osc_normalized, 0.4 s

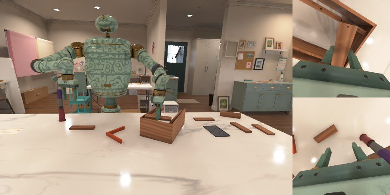R 400 -201 187, 0 0 -100, -34 -94 0, 64. L 578 342 127, 0 0 -100, 94 -34 0, 43. Base. Camera 1358 183 417, -97 11 -23, 10 99 2

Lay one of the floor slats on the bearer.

[0.000, 0.000, 0.000, 0.000, 0.000, 0.000, -0.16, 0.010, -0.006, -0.053, 0.000, 0.000, 0.000, 0.41, 0.000, 0.000, 0.000]
